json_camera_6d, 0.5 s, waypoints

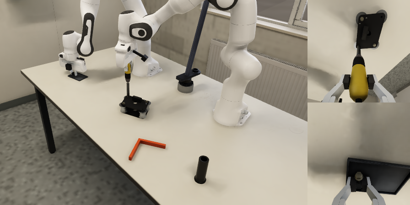R -540 -197 1785, -5 84 53, 90 27 -34, 9. L -136 -187 1390, -4 85 53, -32 49 -81, 31. Camera 818, 4 -85 -53
{"right": {"position": [-0.540, -0.197, 1.785], "rotation": [0.433, -0.464, 0.773, 0.900, 0.267, -0.344], "gripper": 0.009}, "left": {"position": [-0.136, -0.187, 1.390], "rotation": [0.947, 0.198, -0.251, -0.318, 0.491, -0.811], "gripper": 0.031}}

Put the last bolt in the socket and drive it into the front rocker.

{"right": {"position": [-0.540, -0.196, 1.785], "rotation": [0.432, -0.464, 0.774, 0.901, 0.266, -0.343], "gripper": 0.000}, "left": {"position": [-0.136, -0.182, 1.393], "rotation": [0.948, 0.199, -0.249, -0.317, 0.490, -0.812], "gripper": 0.000}}
